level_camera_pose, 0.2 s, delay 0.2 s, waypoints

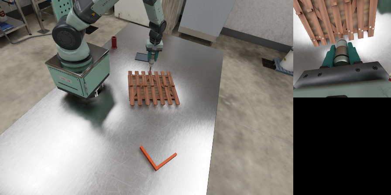R 110 616 868, 1 100 2, -99 1 -10, 33. Camera 773, 9 75 65, 99 -12 0
R528654467501600502401501490033

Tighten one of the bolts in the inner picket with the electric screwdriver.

R529655459498597523401500490023
